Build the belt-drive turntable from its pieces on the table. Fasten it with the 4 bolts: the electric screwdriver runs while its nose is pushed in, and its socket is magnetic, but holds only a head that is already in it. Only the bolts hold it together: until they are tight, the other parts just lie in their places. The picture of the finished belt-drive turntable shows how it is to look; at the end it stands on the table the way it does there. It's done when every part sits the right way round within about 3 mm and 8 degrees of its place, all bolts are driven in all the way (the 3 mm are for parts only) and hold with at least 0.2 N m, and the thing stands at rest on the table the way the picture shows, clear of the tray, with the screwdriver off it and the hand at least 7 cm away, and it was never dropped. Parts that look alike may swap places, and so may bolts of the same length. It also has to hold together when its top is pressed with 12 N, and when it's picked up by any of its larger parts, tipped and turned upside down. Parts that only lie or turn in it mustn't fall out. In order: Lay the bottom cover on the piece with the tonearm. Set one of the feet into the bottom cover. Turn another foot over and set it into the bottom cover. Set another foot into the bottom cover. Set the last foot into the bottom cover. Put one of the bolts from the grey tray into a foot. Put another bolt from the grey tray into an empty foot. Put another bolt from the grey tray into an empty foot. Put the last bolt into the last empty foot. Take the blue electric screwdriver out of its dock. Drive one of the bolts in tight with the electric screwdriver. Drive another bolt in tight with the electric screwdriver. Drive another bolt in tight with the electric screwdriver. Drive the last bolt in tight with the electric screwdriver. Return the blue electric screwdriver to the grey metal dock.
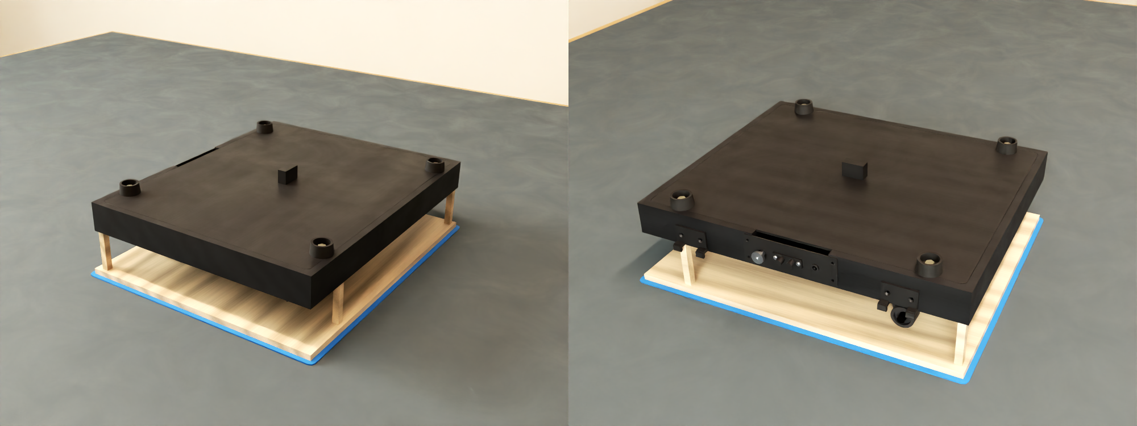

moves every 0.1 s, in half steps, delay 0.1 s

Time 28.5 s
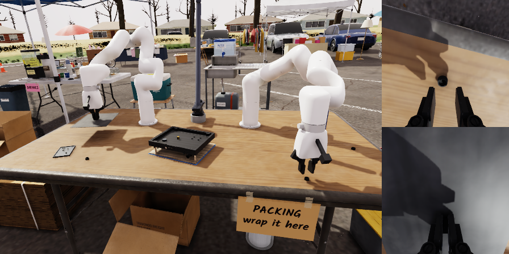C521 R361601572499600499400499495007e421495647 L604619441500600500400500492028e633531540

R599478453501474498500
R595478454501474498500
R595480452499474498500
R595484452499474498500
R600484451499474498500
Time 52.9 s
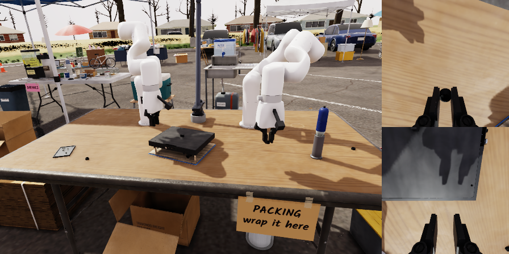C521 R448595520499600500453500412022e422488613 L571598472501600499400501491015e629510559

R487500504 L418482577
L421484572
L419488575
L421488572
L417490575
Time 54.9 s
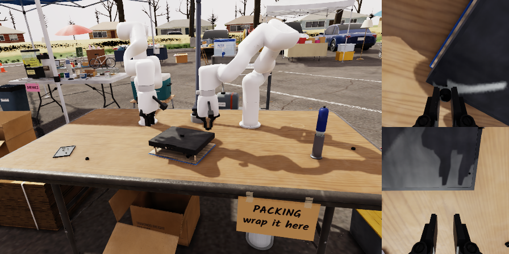C521 R446595520499600500453500412022e422488613 L517604523501600499400501491015e607498559

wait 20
L498504501
L498508501499500502500
L498510501
L500512500
L498512501
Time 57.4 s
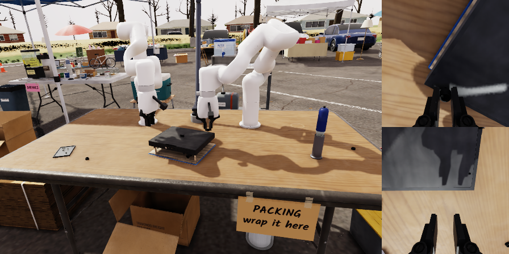C521 R446595520499600500453500412022e422488613 L517606523500600499400499491015e605497558

L501510502
L500508500
L500506500
L500504500
hold
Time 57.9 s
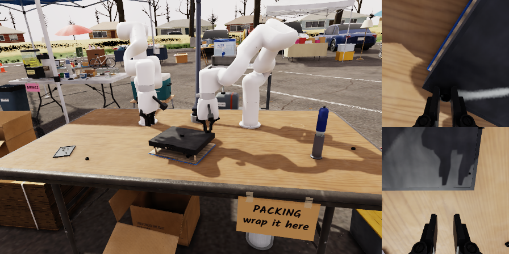C521 R446595520499600500453500412022e422488613 L517608523500600499400499491015e604497558

L500504500
L500500500
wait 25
L500500500500500500514
L500500500500500500511
hold
hold
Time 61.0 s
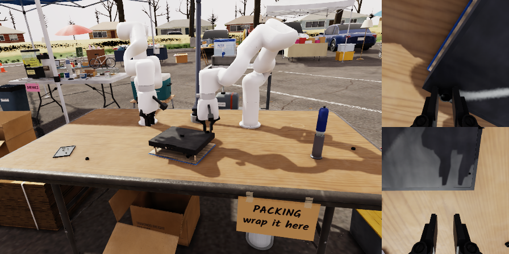C521 R446595520499600500453500412022e422488613 L517608523500600499400499491027e604497558

hold
hold
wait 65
L500496500
L500486500
L504472499500500500505
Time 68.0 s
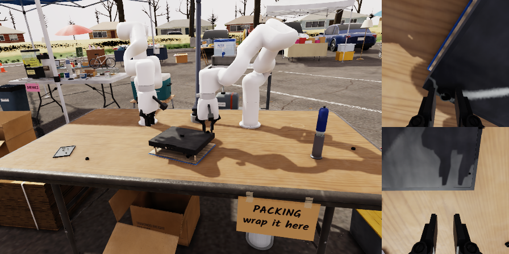C521 R446595520499600500453500412022e422488613 L517607523500600499400500491026e605497559

L516456499
L538452502502496499500
L567456502502488499500
L590466502501482498497e598538545
L602476502501480498500
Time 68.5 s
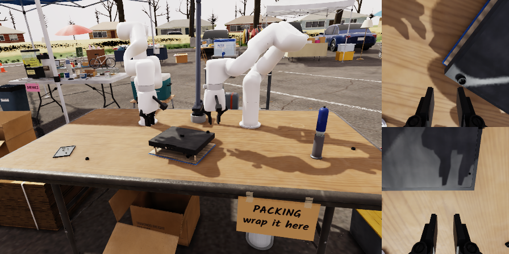C521 R446595520499600500453500412022e422488613 L530596523499600499401499484031e624503566

L605484504501480498500
L605490505501480498507
L605494505501478498500e565554583
L609498502501478498500
L609500502501480498500
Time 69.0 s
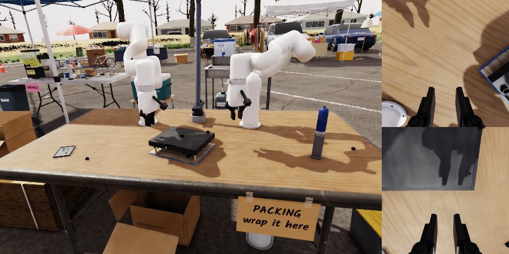C521 R446595520499600500453500412022e422488613 L558593524499600499406499465028e644518588

L611502502501478498500e525550595
L608504501501478498500
L607506503503478497500
L603506504501480498500e493538579
L605506504501484498500
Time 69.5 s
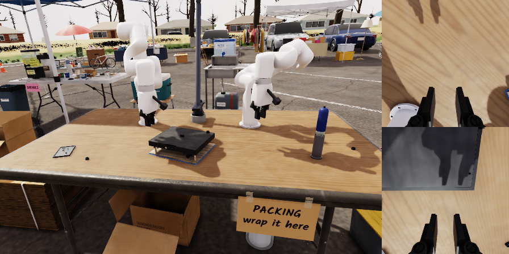C521 R446595520499600500453500412022e422488613 L587594524500600500415500448028e647531613

L609510502501488498500
L605512504e483530557
L607516505
L605516504
L604518502e486520531
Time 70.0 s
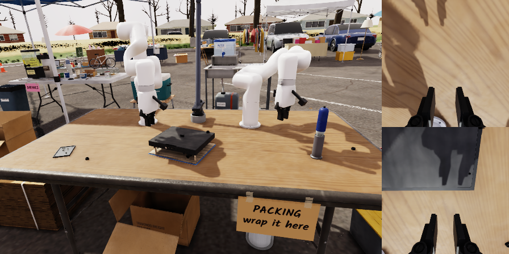C521 R446595520499600500453500412022e422488613 L615597525500600501418500443028e642538628

L606518501
L602522502
L602528502e497516511
L596536502
L594544500500498500500
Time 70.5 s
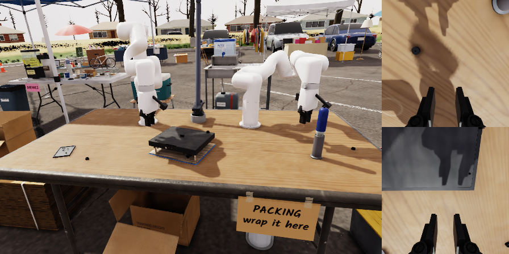C521 R446595520499600500453500412022e422488613 L643604526500600501418500443028e641543632

L579552500e508518498
L552560500
L529560498
L508540498
L502524499
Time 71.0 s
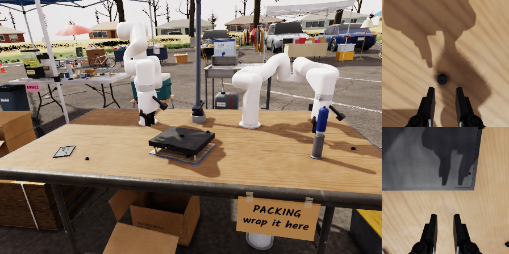C521 R446595520499600500453500412022e422488613 L656618526500600501418500443028e643547631

L498510501
hold
L499500498
L499500498
hold
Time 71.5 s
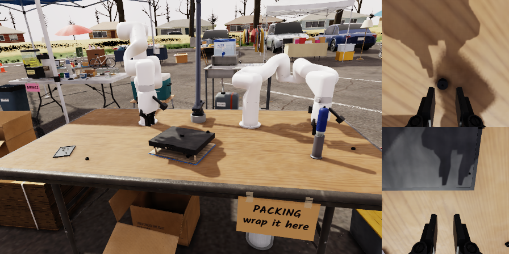C521 R446595520499600500453500412022e422488613 L656619526500600500418500443028e643547631

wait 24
L502506501
L505516503e501512502
L507524502
L505524503
L502518501
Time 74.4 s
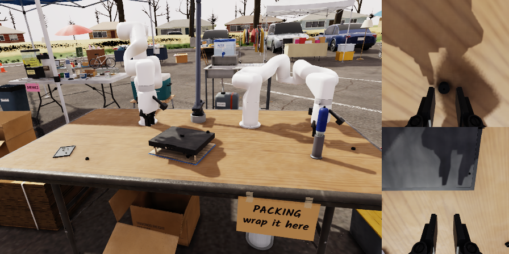C521 R446595520499600500453500412022e422488613 L657623526500600501418500443028e643549631

L500512500
L499508498
hold
L500500500
hold
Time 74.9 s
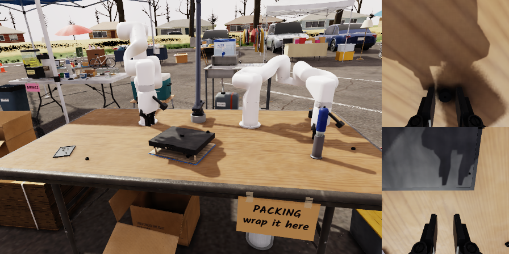C521 R446595520499600500453500412022e422488613 L657625526500600500418500443028e644550631

hold
hold
hold
hold
L500500500500500500472
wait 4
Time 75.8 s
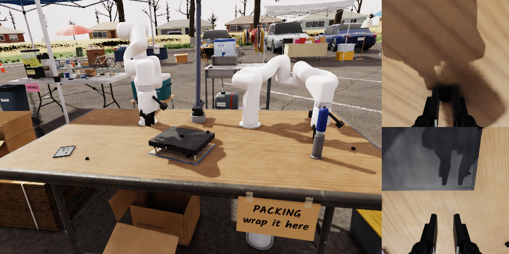C521 R446595520499600500453500412022e422488613 L657625527500600500418500443016e644550631

hold
hold
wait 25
R500500500500500500504
R504498499499500496500 L500492500
R510494497497498490500 L500480500
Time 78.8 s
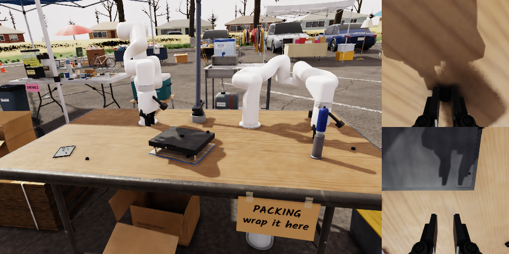C521 R446595520499600500453500412024e422488614 L657625527500600501418500443016e644549631

R515490496496494478500 L494460500501500502500
R519488495494492464500 L481444499502498506500e498488501
R523488493490490451500 L455440496505492517500
R525486493485490440500 L423444491507484533500
R527486492484488436500 L401452487513478544500
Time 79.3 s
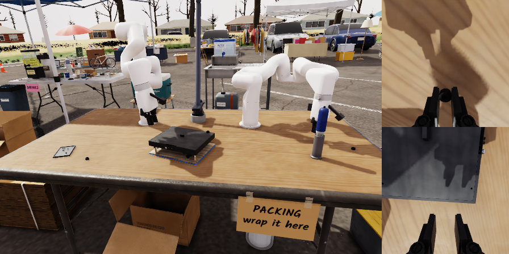C521 R451592519529596495460508409026e419488617 L650613526492600502421495439016e644546630

R527484492481488435500 L396458484517474551500e527506463
R529484492480490435500 L390466485520474557500
R527484492480492435500 L393470489522476556500
R527484492480492435500 L393472489523478554500
R526482490477492434500 L388472486528478554500e522532469
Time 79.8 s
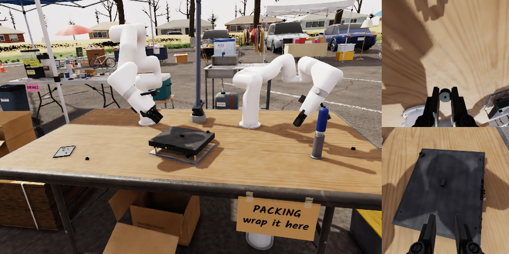C521 R459589518577562487475511404026e419489609 L622603523448585510444475421016e649549622

R526480490475494434500 L388474486530478554500
R524482491476496436500 L391476489530480554500
R524486491478500444500 L391476489531484551500
R529488492481500454500 L388478488533486551500
R531494493489500468500 L387476489536488552500
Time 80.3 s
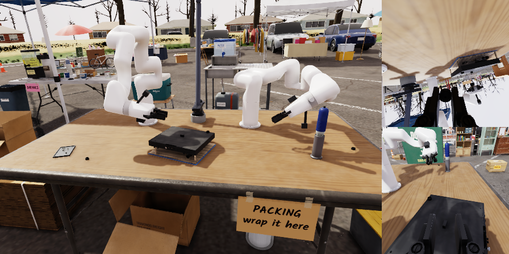C521 R466584515598511483483502402026e426495586 L593596519414548517470480407016e654558614

R529498494496500485500 L393478489535490550500
R520500498 L393480489532494547500
L389482490528496542500e507564465
L389484490520496528500
L393488491510496512500
